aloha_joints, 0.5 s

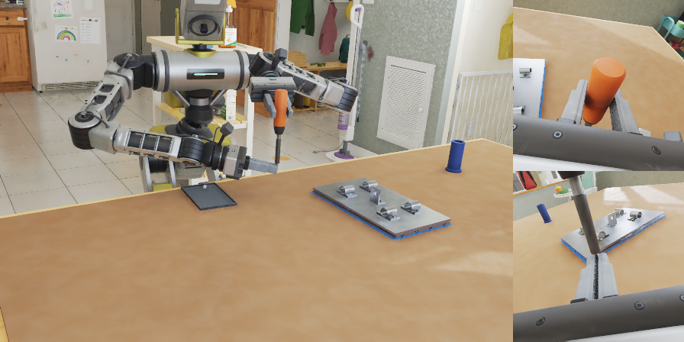R joints 65 32 -81 93 -57 9 -56, 527 64 836, 38 91 -16, 93 -38 1, 3. L joints 79 31 -66 120 25 -89 68, 538 73 983, 92 -10 -38, -11 -99 0, 30. Torso joints 249. Base. Camera 1709 -435 1285, -88 34 -34, 34 94 4
[1.385, 0.548, -1.148, 2.092, 0.441, -1.556, 1.180, 0.27, 1.133, 0.565, -1.415, 1.626, -0.991, 0.164, -0.975, 0.02, 0.249, 0.000, 0.000, 0.000]

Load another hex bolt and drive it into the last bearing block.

[1.384, 0.548, -1.148, 2.092, 0.443, -1.558, 1.179, 0.18, 1.126, 0.563, -1.405, 1.624, -0.986, 0.170, -0.979, 0.16, 0.249, 0.000, 0.000, 0.000]
